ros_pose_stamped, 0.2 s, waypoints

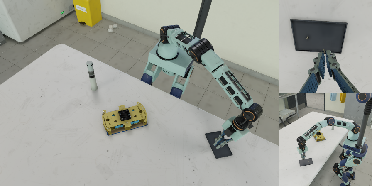R 431 515 819, 16 -16 -98, 46 88 -7, 6. Base. Camera 1087 396 1830, -55 -31 -77, -52 85 3
pose: {position: {x: 0.4306, y: 0.5146, z: 0.8192}, orientation: {x: 0.234, y: 0.966, z: -0.057, w: 0.094}}
gripper: {position: 0.0060}
base: {forward: 0.0000, left: 0.0000, turn_left: 0.000}

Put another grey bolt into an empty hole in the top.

pose: {position: {x: 0.4290, y: 0.3808, z: 0.8296}, orientation: {x: 0.370, y: 0.900, z: -0.179, w: 0.143}}
gripper: {position: 0.0000}
base: {forward: 0.0000, left: -0.0002, turn_left: 0.000}
